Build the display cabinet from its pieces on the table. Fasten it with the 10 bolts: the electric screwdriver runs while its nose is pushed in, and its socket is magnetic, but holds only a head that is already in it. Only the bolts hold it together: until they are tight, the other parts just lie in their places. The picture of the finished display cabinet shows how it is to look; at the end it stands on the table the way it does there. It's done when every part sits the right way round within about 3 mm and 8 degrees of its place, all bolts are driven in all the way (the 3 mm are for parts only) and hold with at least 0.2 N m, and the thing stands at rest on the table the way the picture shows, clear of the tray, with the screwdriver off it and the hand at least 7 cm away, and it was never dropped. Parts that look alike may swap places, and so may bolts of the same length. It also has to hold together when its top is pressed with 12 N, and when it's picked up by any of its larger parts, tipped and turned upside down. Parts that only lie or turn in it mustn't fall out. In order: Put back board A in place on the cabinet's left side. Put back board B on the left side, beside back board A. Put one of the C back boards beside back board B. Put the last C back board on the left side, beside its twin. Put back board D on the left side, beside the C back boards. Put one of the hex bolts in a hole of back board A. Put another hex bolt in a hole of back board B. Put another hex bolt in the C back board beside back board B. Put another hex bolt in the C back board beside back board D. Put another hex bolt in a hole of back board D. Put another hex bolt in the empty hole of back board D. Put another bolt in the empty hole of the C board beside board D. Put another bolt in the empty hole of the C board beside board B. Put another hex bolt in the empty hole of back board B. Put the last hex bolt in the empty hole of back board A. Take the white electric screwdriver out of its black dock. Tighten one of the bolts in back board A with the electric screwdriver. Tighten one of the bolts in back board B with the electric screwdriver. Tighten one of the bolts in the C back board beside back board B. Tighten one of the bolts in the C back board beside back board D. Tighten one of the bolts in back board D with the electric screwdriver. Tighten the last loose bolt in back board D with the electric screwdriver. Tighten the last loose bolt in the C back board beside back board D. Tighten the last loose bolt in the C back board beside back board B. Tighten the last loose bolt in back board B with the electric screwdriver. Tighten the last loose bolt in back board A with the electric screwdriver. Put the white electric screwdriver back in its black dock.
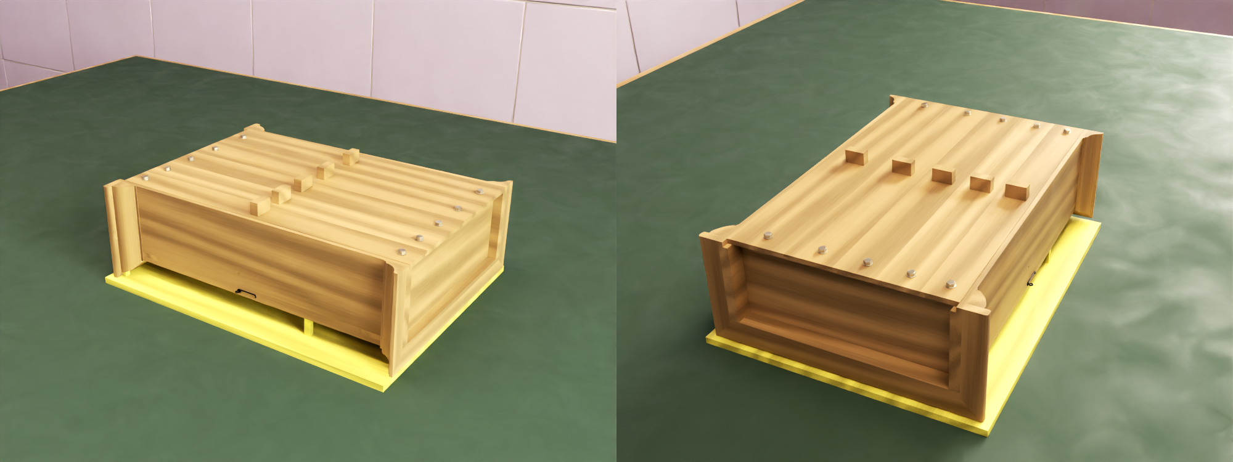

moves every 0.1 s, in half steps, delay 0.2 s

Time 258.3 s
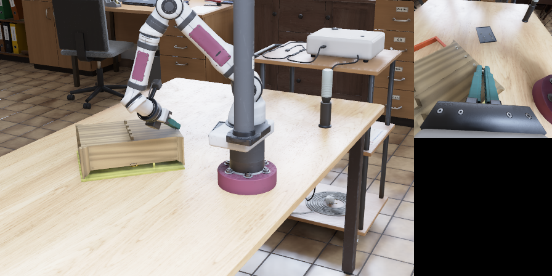C521 R477665698541556572586504449006

R500500500507500497500
R500500500509500496500
R500500500509500494500
R500500500509500494500
R500500500509500494500
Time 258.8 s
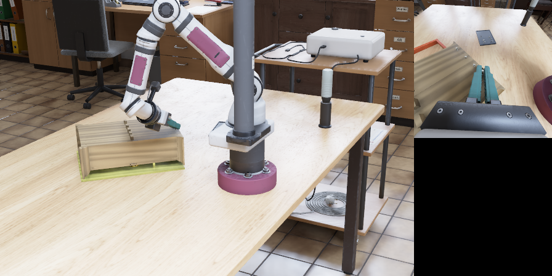C521 R477665698542551575586504449006

R500500500509500494500
R500500500507500495500
R500500500507500497500
R500502500509500496500
R500502500509500494500
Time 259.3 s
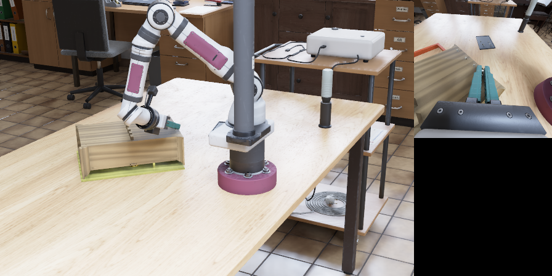C521 R477665698545543578586504449006

R500502500509500494500
R500500500509500494500
R500500500507500495500
R500502500506500498500
R500502500504500499500
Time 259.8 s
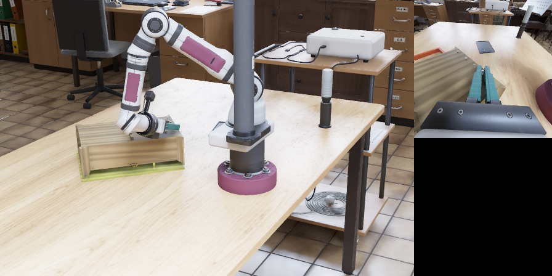C521 R477665698546534582586504449006

hold
hold
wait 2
R501500502500500500514
R501500502500500500507
hold
